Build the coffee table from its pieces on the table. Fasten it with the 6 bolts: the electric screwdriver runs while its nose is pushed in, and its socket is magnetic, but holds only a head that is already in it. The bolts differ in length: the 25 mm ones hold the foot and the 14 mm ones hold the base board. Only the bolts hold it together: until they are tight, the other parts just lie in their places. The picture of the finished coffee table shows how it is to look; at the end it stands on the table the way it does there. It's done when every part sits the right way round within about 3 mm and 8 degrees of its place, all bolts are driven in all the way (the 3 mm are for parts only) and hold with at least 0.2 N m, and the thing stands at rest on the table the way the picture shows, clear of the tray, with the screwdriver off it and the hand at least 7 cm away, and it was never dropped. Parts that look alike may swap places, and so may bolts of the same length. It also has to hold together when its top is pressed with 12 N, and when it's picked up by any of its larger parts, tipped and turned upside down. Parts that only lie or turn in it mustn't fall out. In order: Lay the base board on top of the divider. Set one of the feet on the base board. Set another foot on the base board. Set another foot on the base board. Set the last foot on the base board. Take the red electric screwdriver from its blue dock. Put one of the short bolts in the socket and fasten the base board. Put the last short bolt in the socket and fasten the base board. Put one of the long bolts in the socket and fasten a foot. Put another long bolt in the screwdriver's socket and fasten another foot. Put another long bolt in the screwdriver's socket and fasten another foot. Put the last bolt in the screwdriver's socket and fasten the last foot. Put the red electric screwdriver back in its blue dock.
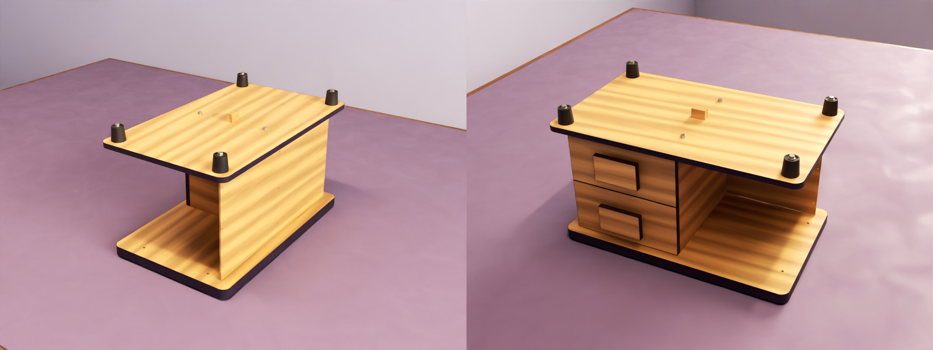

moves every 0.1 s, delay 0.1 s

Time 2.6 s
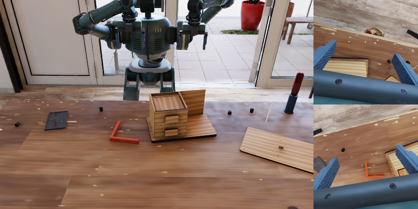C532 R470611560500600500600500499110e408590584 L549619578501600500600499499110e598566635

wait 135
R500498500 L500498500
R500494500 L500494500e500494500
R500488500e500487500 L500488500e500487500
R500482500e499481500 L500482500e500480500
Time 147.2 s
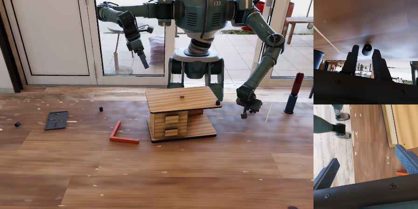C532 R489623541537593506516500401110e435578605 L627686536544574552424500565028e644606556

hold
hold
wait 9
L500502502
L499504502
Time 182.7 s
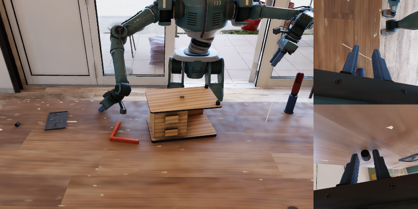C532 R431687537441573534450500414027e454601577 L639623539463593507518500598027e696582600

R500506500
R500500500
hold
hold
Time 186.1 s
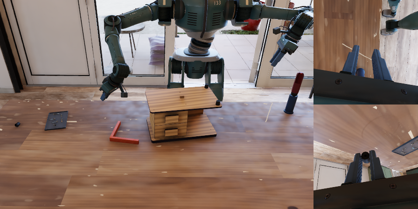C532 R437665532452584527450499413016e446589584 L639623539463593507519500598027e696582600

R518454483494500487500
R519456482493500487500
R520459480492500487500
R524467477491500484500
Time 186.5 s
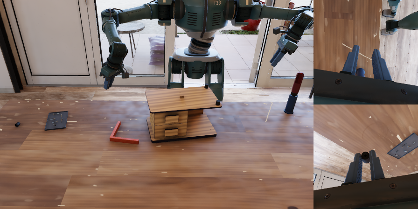C532 R446643524471594516450499414016e443581587 L639623539463593507519500598027e696582600

R528476475489500481500
R533487471487500479500
R536493467486500476500
R537497464485500475500
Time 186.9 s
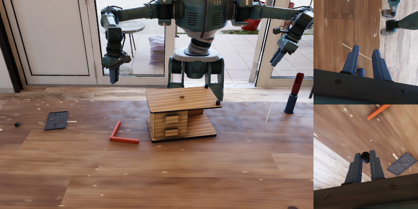C532 R456635514495600503450500414016e443580586 L639623539463593507519500598027e696582600

R537498463485500475500
R537499463485500474500
R537498462484500474500e506513492
R537499463484500474500 Le500500500
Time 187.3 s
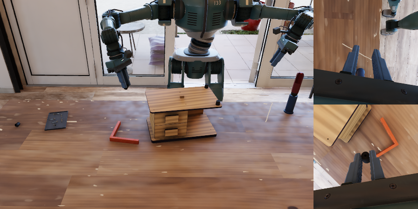C532 R472634499531593482450500413016e446584583 L639623539463593507519500598027e696582600

R536499464484501475500
R533503469486501478500
R528510475489500482500
R518515485493500489500
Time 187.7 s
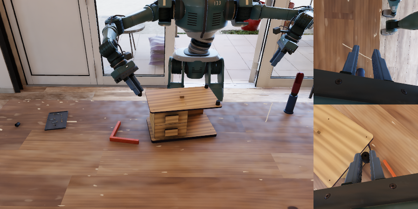C532 R487633484561571464450500414016e450591579 L639623539463593507519500598027e696582600

R508519495
R501516500499500499500
R500511501
hold
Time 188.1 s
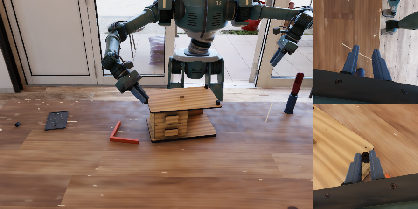C532 R492640481568562460450499414016e453598577 L639623539463593507519500598027e696582600

hold
hold
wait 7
R502501499
R506502497
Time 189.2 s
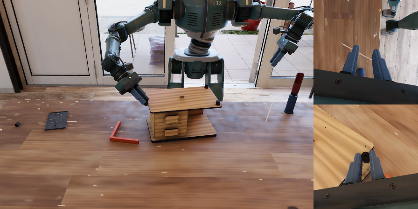C532 R492641481568562460450500413016e453598577 L639623539463593507518500598027e696582600

R511502494
R515502491
R516503490
R513504492
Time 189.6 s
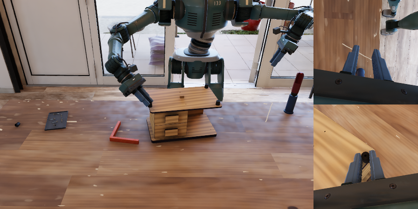C532 R497642478568562461450500413016e456599574 L639623539463593507518500598027e696582600

R508504495
R505503498
R502502499
hold
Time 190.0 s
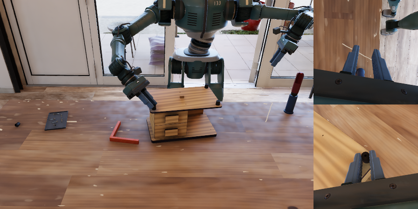C532 R501644476568562460450499413016e459600572 L639623539463593507519500598027e696582600

hold
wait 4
R500502500
R500503500
R500504500
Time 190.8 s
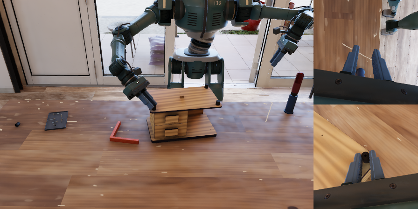C532 R501644476568562460450500413016e459600572 L639623539463593507519500598027e696582600

R501504500
R501505500
R500500500
hold
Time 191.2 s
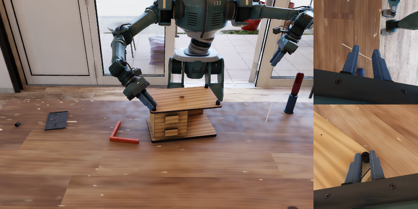C532 R501645476568561460450499414016e459600572 L639623539463593507519500598027e696582600

hold
hold
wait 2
R501500500500500500514
R501500500500500500511
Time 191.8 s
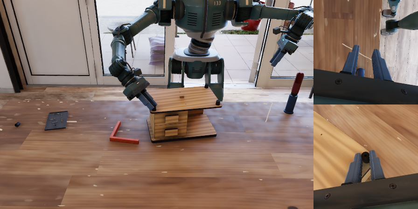C532 R501645476568562460450500413016e459600572 L639623539463593507518500598027e696582600

hold
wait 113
R500499500
R499494500
R499487501
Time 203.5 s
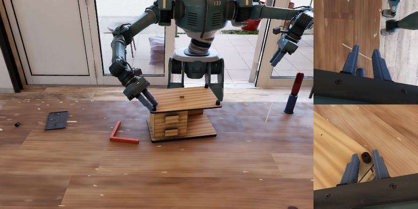C532 R501645476568562460450500413027e459600572 L639623539463593507519500598027e696582600

R500476501502500503500
R501466500504500506500
R502462500506500509500
R501465500507500511500
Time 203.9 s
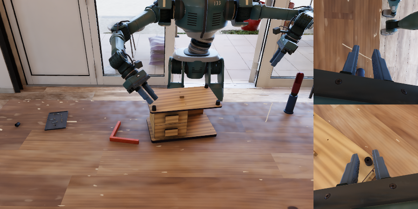C532 R501635476565565462450500414027e458595571 L639623539463593507519500598027e696582600

R500474500505500510500
R500484500503500507500
R499493500502500503500
hold
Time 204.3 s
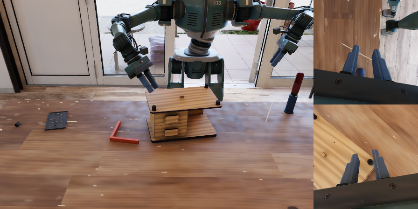C532 R501624476556576467450499414027e459585568 L639623539463593507518500598027e696582600

hold
hold
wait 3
B500495500
B500487501
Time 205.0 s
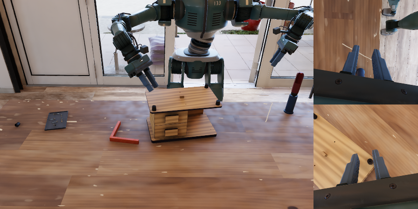C532 R501623476555577468450500414027e460585568 L639623539463593507519500598027e696582600

B500478501
B500473501
B500472501
B500475501
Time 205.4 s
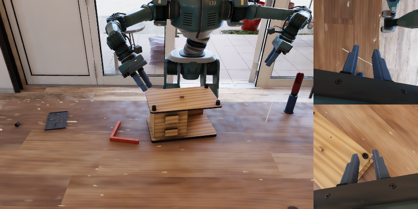C532 R493623476555577468450500413027e452585568 L631623539463593507518500598027e688582600

B500482501
B500491501
B500495500
B502493500
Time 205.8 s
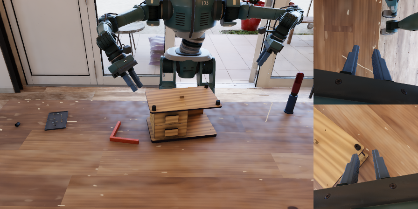C532 R485623476556577468450500413027e444585568 L623623539463593507518500598027e680582601

B505487500
B508479500
B511473500
B512469501
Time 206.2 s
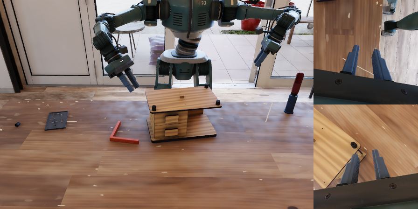C532 R481623474555577468450500413027e439585566 L619623538463593507518500598027e675582599

B513466501
B513465501
B513465500
B512467500
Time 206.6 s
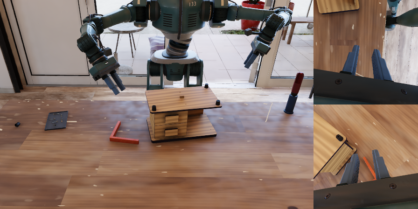C532 R467623469555577468450500413027e425585560 L605623533463593507518500598027e661582594

B511470501
B509475501
B507481500
B505488500
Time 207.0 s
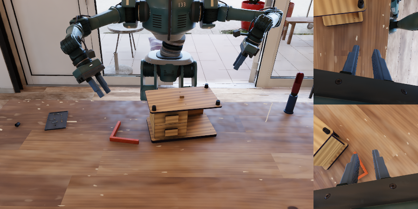C532 R454623464556577468450500413027e412585556 L592623528463593507518500598027e648582590

B502494500
B502496500
B504491500
B507483500
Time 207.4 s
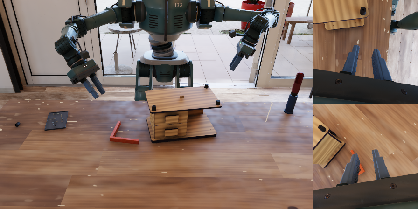C532 R450623463555577468450500413027e409585554 L588623527463593506518500598027e645582588

B509475500
B512470500
B513468500
B513468500
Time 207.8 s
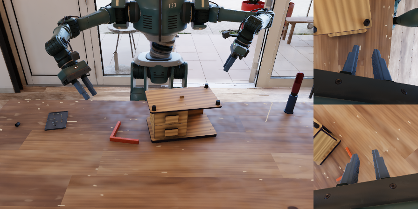C532 R441623459555577468450500413027e399585551 L579623523463593506518500598027e635582585

B512470500
B510475500
B507481500
B504489500
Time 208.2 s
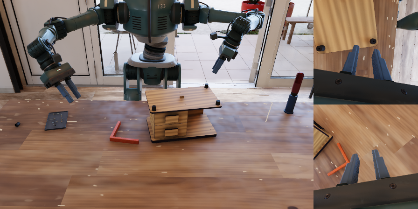C532 R428623454556577468450500413027e387585546 L566623518463593507518500598027e623582580

hold
hold
hold
hold
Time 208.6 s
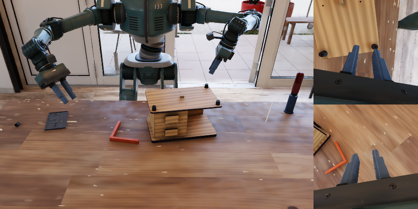C532 R425623453556577468450500413027e384585545 L563623517463593507518500598027e620582579

hold
hold
hold
hold
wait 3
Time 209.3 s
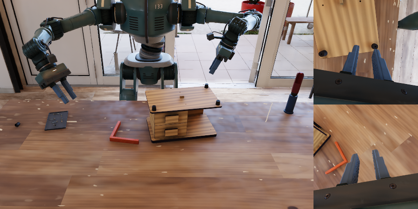C532 R425623453556577468450500413027e384585545 L563623517463593506518500598027e620582579

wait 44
R499500501500502500500
R495500504501507501500
R488501508502516503500
R479503512504527505500
R472504516506536506500
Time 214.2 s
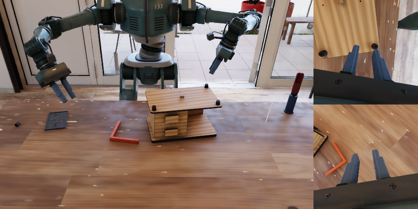C532 R423623455550578463441500419027e380584548 L563623517463593507518500598027e620582579

R470505517507540505500
R469506518508542504500
R469506518509543503500
R469506518510543501505
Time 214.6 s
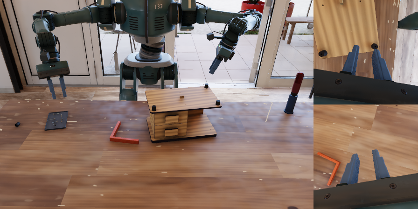C532 R411625462519585451407499463027e371579557 L563623517463593507518500598027e620582579

R469507519510543500500
R468509519510542499500
R468512519510542497500
R467514519509543496500e502498498
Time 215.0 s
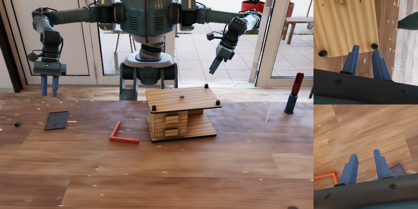C532 R397628469490592461403499524032e370577558 L563623517463593507518500598027e620582579

R468515520508543495500
R469514520507542494500
R468515519506542492500
R468516518505542492500
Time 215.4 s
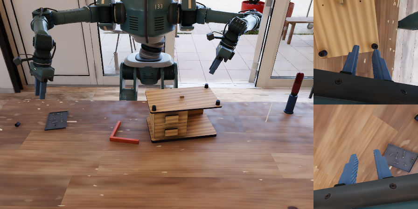C532 R384634478479596483436500576032e371577558 L563623517463593506518500598027e620582579

R469517517503542491500
R470517517502542491500
R468517518500542491500
R468518519499541491500
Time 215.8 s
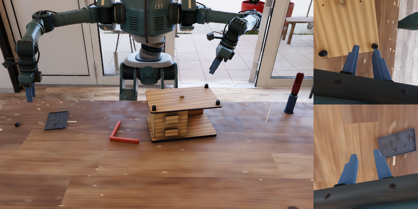C532 R370641485487599499492500600032e369580560 L563623517463593506518500598027e620582579

R468519520498542491500
R469522519496542491500
R470525519494542492500e487505524
R470526520494541493500
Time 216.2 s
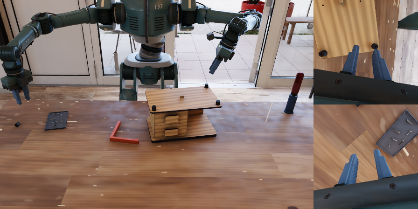C532 R357649493500600500552500586032e365584567 L563623517463593506518500598027e620582579

R469525520493541494500
R470524518492539496500
R474522515493534497500
R481517512494527498500
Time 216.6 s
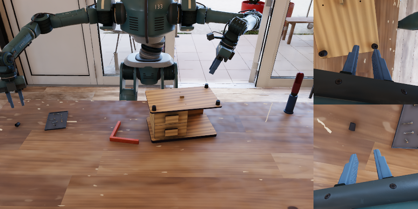C532 R344660501505599487591500541032e360586578 L563623517463593506518500598027e620582579

R486511508496519499500
R492505504498510500500
R496502501499504500500
hold
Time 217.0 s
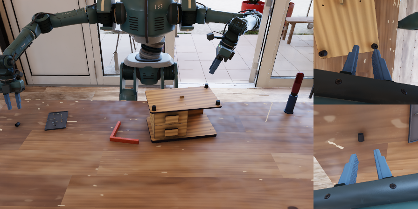C532 R337666505502598480599500513032e358587583 L563623517463593506518500598027e620582579

hold
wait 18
R500501500
R499505500496502500500
R499512499491504500500
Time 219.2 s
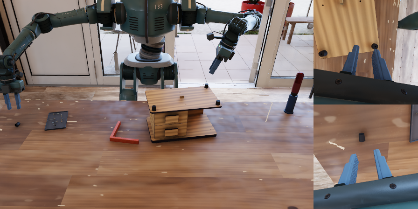C532 R337666505502598479599500512032e358587583 L563623517463593506518500598027e620582579

R498522500484507499500
R497528500479508499500
R497530500480508499500
R498529498483506500500
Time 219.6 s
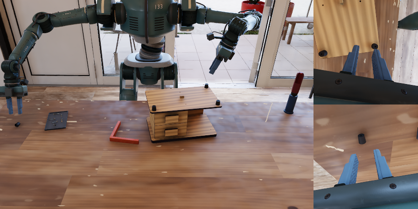C532 R336674504501591459600501503032e356588589 L563623517463593506518500598027e620582579

R498524498489503501500
R498517500494501501500
R500510500497500500500
R501506500
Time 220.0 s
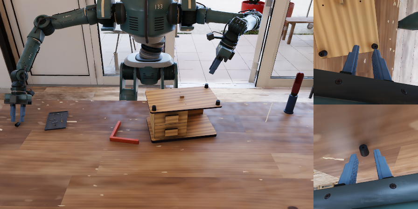C532 R335684504498583444600501498032e357592590 L563623517463593506518500598027e620582579

hold
hold
hold
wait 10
R499502501
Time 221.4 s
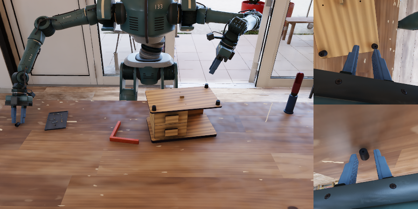C532 R336686504498582443600500498032e357593590 L563623517463593506518500598027e620582579

R499503501
R499504501
R499504500
R499505500
